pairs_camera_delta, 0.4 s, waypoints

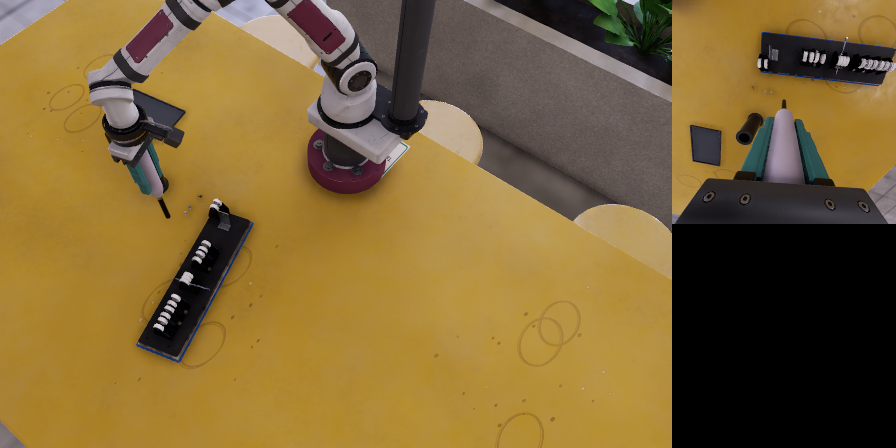R -336 -81 1148, -1 50 87, -34 81 -47, 29. Camera 1875, 0 -52 -85

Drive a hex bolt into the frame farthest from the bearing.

position x=-23 y=+72 z=-62 rotation rx=-0.8 ry=-0.2 rz=+0.7 grip=-29
